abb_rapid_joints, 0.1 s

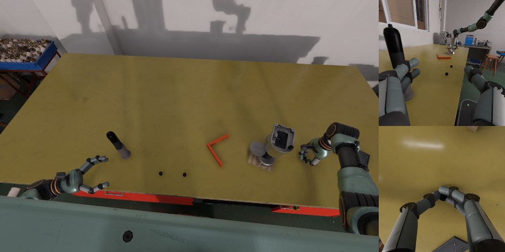R joints 21 31 53 30 -78 -27, 482 -516 32, 0 0 -100, 99 13 0, 2, tips 0 -11 145, 12 3 144, -12 14 148. L joints -20 41 57 144 -94 -43, 296 363 141, 42 -91 3, -91 -42 0, 89, tips 0 54 146, 12 -53 147, -12 -52 147. Torso joints 811. Base. Camera 121 7 799, 54 5 -84, 10 -100 0
T_ROB_R: MoveAbsJ [21.0,31.4,52.6,29.7,-78.4,-26.6], vmax, fine, tool0;
T_ROB_R: g_MoveTo 2.3;
T_ROB_R: Set_thumb [0.0,-11.0,145.5];
T_ROB_R: Set_index [11.5,2.6,144.1];
T_ROB_R: Set_middle [-11.5,14.3,147.6];
T_ROB_L: MoveAbsJ [-19.8,40.7,56.7,144.2,-94.3,-42.6], vmax, fine, tool0;
T_ROB_L: g_MoveTo 89.0;
T_ROB_L: Set_thumb [0.0,53.7,146.0];
T_ROB_L: Set_index [11.5,-52.6,146.8];
T_ROB_L: Set_middle [-11.5,-52.2,146.9];
Set_torso [811.0];
Set_base [0.0,0.0,0.0];

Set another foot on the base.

T_ROB_R: MoveAbsJ [22.5,31.8,50.0,29.7,-77.6,-10.0], vmax, fine, tool0;
T_ROB_R: g_MoveTo 0.0;
T_ROB_R: Set_thumb [0.0,-3.6,143.0];
T_ROB_R: Set_index [11.5,2.9,144.0];
T_ROB_R: Set_middle [-11.5,2.6,142.7];
T_ROB_L: MoveAbsJ [-19.8,40.7,56.6,144.2,-94.3,-42.6], vmax, fine, tool0;
T_ROB_L: g_MoveTo 89.6;
T_ROB_L: Set_thumb [0.0,54.0,145.9];
T_ROB_L: Set_index [11.5,-52.9,146.8];
T_ROB_L: Set_middle [-11.5,-52.6,146.9];
